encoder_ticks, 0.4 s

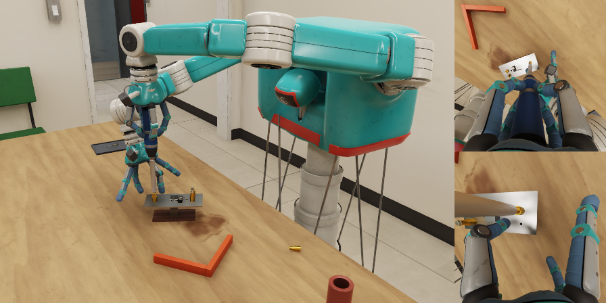R joints 64 28 -60 70 84 -78 119, 510 -73 812, -11 33 -94, 31 -89 -35, 85, tips 0 -49 123, 92 0 112, 0 49 123, -96 0 109. L joints 104 15 -85 55 -73 86 59, 519 -18 987, -2 -1 -100, 100 0 -2, 22, tips 0 15 120, 18 0 121, 0 -20 122, -17 0 122. Torso joints 422. Base. Camera 771 864 1315, -43 -82 -38, -89 46 1
2778,2363,1368,2843,3006,1163,3399,85,0,-49,123,92,0,112,0,49,123,-96,0,109,3229,2223,1076,2674,1223,3024,2717,22,0,15,120,18,0,121,0,-20,122,-17,0,122,422,0,0,2048

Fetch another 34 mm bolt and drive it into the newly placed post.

2779,2361,1368,2838,3007,1162,3395,86,0,-49,124,96,0,108,0,49,123,-96,0,109,3216,2215,1069,2669,1216,3013,2714,7,1,-9,102,-20,1,90,1,19,90,21,1,89,422,0,0,2048
